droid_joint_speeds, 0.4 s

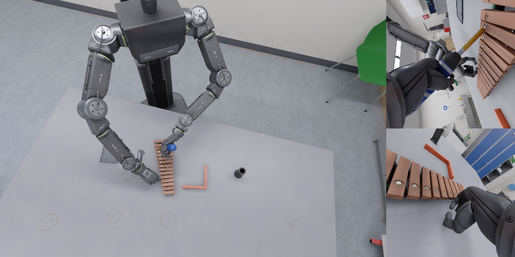R joints 75 33 -131 57 28 12 68, 615 -230 11, 11 8 -99, 79 60 14, 3, tips 15 28 90, 15 51 92, 6 37 62, -8 34 55, -18 33 50. L joints 48 16 -83 81 -19 -12 7, 560 -123 124, 86 -26 -45, 20 97 -16, 0, tips 15 -48 101, 18 -60 104, 4 -34 103, -10 -49 102, -23 -48 90. Torso joints 775. Base. Camera 851 -162 1137, -35 19 -92, 38 92 5

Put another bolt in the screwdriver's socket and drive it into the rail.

[0.00, 0.00, 0.00, 0.00, 0.00, 0.00, 0.00, 0.96, 0.000, 0.000, 0.000, 0.000, 0.000, 0.000, 0.000, 0.000, 0.000, 0.000, 0.000, 0.000, 0.000, 0.000, 0.000, 0.03, 0.01, -0.01, 0.01, 0.02, 0.00, 0.00, 1.00, -0.004, 0.000, 0.000, 0.000, 0.000, 0.000, 0.000, 0.000, 0.000, 0.000, 0.000, 0.000, 0.000, 0.000, 0.000, 0.000, 0.000, 0.000, 0.000]
